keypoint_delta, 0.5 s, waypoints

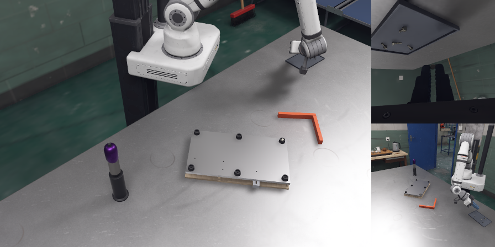R 474 821 1261, 8 58 81, -99 -1 11, 6. Base. Camera 1651, 0 71 71, 100 0 0

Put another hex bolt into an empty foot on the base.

R390412382501574409512573418 B500500500
